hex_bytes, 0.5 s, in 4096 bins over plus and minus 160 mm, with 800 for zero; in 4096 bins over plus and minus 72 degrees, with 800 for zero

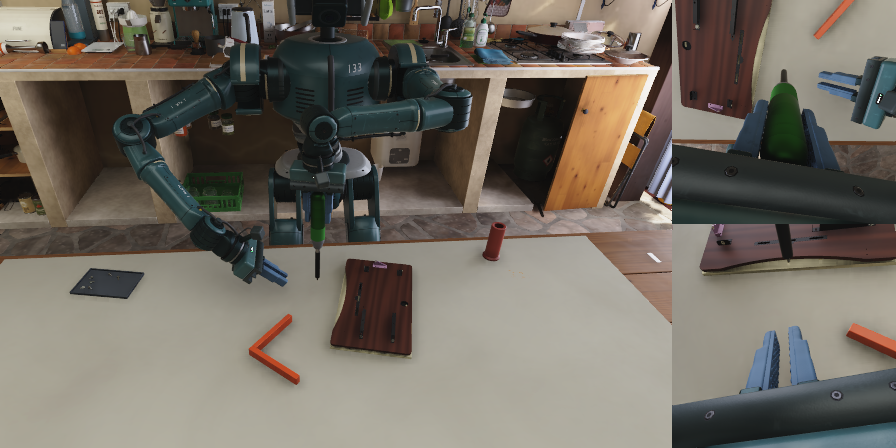R -115 718 843, 75 66 7, 9 0 -100, 12. L -27 530 831, -1 100 0, -99 -1 11, 33. Base. Camera 1543, 1 55 83, 100 -2 0

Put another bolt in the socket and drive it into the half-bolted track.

9FFB99A757FD7847FBE4E8E630A8D3800800800FFA800800800
